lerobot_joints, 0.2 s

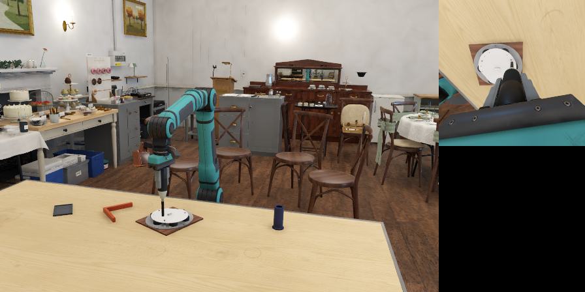R joints 25 8 92 0 80 105, 670 -287 186, -1 0 -100, 77 -64 -1, 38. Base. Camera 2099 -322 671, -96 17 -23, 18 98 2
{"j1.pos": 25.1, "j2.pos": 7.5, "j3.pos": 92.4, "j4.pos": -0.3, "j5.pos": 80.2, "j6.pos": 104.8, "grip.pos": 34, "forward.pos": 0.0, "left.pos": 0.0, "turn_left.pos": 0.0}

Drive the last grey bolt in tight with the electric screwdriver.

{"j1.pos": 25.1, "j2.pos": 7.5, "j3.pos": 92.4, "j4.pos": -0.3, "j5.pos": 80.3, "j6.pos": 104.9, "grip.pos": 25, "forward.pos": 0.0, "left.pos": 0.0, "turn_left.pos": 0.0}
